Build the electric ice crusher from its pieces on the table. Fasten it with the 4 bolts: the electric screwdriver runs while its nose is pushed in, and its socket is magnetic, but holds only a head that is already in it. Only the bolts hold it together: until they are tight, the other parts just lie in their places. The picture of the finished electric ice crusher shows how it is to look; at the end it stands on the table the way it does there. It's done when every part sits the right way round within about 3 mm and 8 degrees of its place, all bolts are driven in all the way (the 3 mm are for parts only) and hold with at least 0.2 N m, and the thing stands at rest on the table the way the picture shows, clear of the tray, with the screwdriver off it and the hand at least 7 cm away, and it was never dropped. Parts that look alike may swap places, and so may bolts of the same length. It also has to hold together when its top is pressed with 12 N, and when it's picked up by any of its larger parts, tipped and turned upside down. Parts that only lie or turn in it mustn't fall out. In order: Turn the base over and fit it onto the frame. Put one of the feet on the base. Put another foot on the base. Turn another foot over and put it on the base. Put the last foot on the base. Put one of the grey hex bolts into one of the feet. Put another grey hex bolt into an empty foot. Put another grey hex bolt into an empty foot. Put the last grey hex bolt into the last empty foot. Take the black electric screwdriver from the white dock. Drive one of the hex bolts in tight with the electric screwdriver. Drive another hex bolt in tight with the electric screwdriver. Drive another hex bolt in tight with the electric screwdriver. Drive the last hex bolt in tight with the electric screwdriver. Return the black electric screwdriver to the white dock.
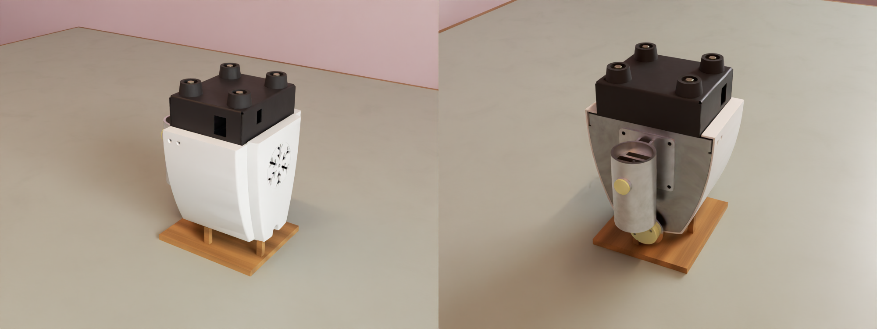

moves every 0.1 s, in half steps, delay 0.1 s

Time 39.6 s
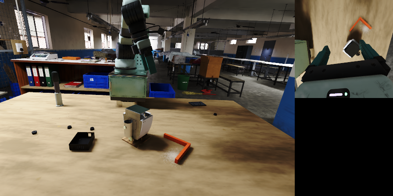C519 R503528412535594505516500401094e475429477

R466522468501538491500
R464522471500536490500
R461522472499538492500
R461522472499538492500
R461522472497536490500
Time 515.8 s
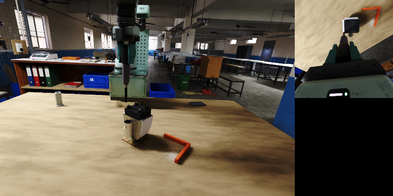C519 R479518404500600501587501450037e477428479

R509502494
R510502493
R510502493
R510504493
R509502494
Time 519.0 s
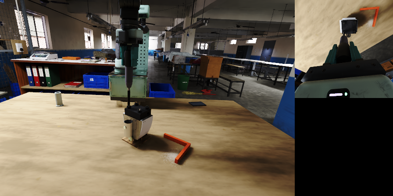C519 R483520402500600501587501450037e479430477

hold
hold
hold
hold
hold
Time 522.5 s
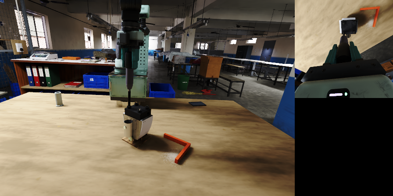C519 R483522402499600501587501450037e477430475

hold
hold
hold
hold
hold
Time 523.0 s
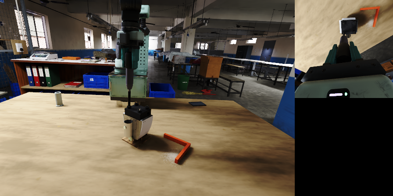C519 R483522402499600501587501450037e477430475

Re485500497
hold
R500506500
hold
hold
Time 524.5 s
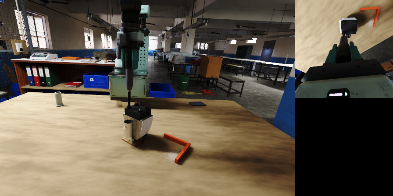C519 R483523402499600501587501450037e475430475

hold
R502510501
hold
hold
R500512500
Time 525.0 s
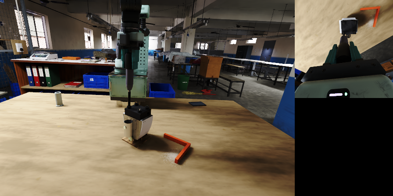C519 R483523402499600501587501450037e476430475

hold
hold
hold
hold
hold
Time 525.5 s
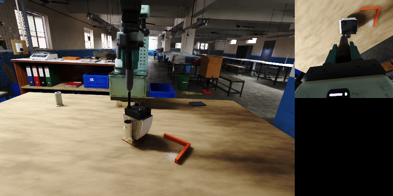C519 R483523402499600501587501450037e476430475

hold
hold
hold
hold
hold
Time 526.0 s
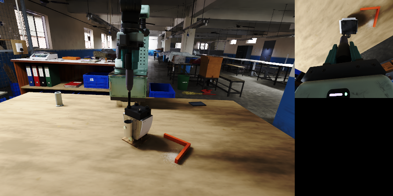C519 R483523402499600501587501450037e476430475

R501512498
hold
hold
R502510501
hold
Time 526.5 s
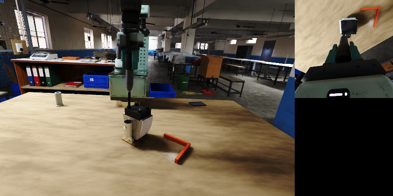C519 R483523401499600501587501450037e476430474

R502512501
hold
hold
hold
R500510500
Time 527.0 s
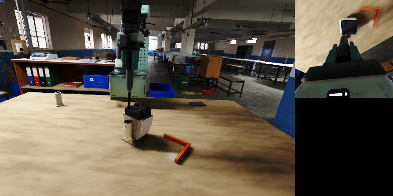C519 R483523402499600501587501451037e476430475

hold
hold
hold
R503512500498502499500
hold
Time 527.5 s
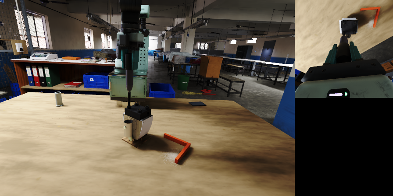C519 R483523402499600501587501451037e476430475

hold
Re486500495
hold
hold
hold
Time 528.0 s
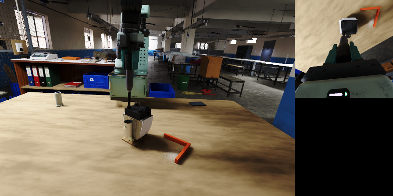C519 R483523402499600501587501451037e474430474

hold
hold
hold
hold
hold
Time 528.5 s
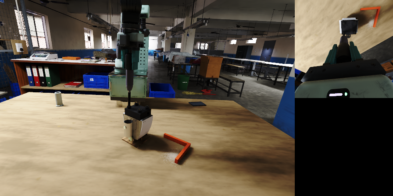C519 R483523402499600501587501451037e474430474

R500510500
R500506500
R500500500
R502492501
R502486501
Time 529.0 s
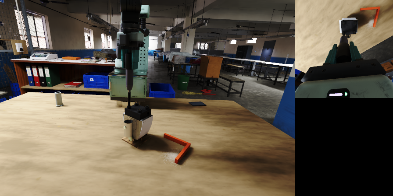C519 R483522402499600501587501451037e474430475

R504482501
R506474505
R512478514
R516484522
R519492528
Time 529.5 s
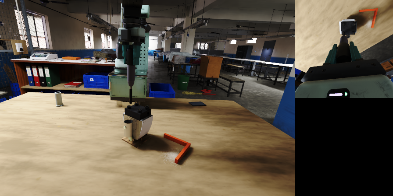C519 R486518404500600500587500451037e474428479

R517498527
R512502521
R506502512
hold
hold
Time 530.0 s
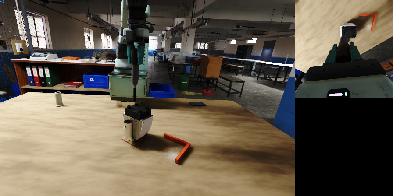C519 R489519409500600500587500451037e474426482

R500498500
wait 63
R502498501
R502498504
R507498507
R509498511
R511498513
R509498509
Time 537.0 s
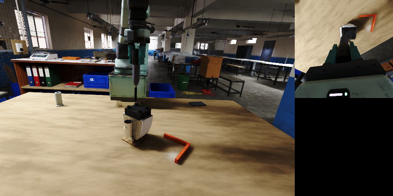C519 R490519411500600500587500451037e474426483

R506498505
hold
hold
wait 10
R500502500
R500508500
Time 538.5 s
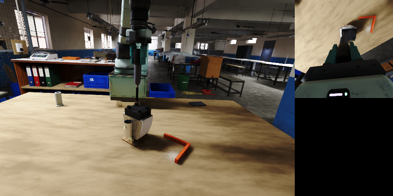C519 R491519412500600500587500451037e474426483

R500510500
R499510502
hold
hold
R500504500
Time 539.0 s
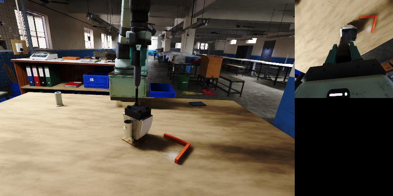C519 R491521412499600500587501451037e474426483

R500506500
R500508500
hold
hold
R500506500
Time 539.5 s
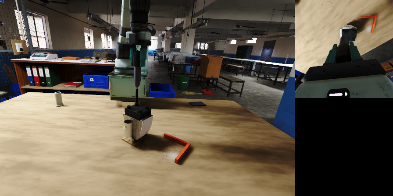C519 R491521412500600500587500451037e474426483

hold
R500508500
hold
hold
hold
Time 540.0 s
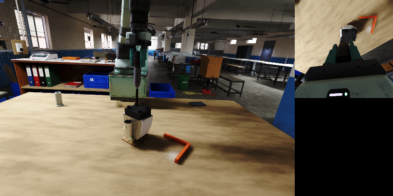C519 R491522412500600501587501451037e474426482

R500508500
hold
hold
hold
hold
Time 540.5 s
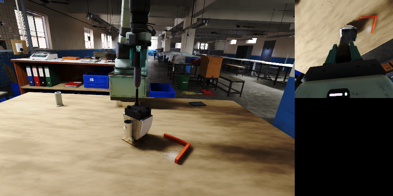C519 R491522412500600501587501451037e474426482

hold
hold
hold
hold
hold
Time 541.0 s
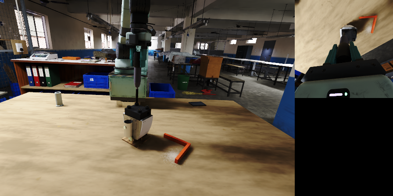C519 R491522412500600501587501451037e475426482

hold
hold
hold
hold
hold
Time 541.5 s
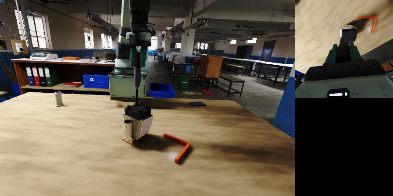C519 R491522412500600501587501451037e475426482

hold
R500508500
R500510500
hold
R500510500
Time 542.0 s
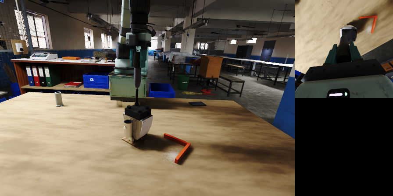C519 R491522412500600501587501451037e475426482

hold
hold
R500510500
hold
hold
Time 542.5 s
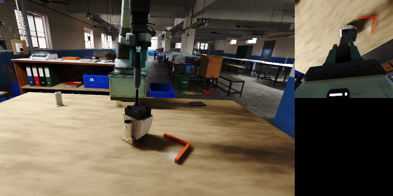C519 R491523412500600501587501451037e475426482

R499512502
hold
hold
R502510501
hold
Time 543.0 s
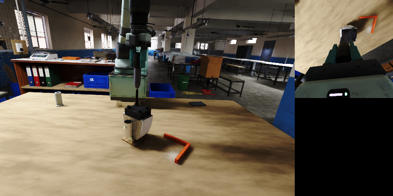C519 R491523412500600500587500451037e475426482

R500510500
R500512500
hold
hold
hold
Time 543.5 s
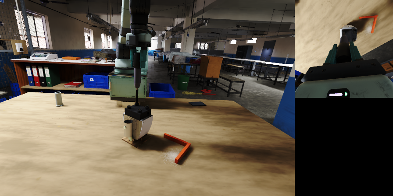C519 R491523412499600501587501451037e475426482

hold
hold
hold
hold
hold
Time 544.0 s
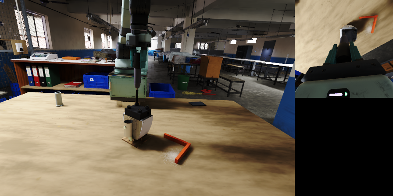C519 R491523412499600501587501451037e475426482

hold
R500512500
hold
hold
hold
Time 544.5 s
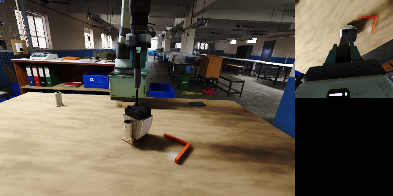C519 R491523412500600501587501451037e475427482

hold
hold
hold
hold
hold
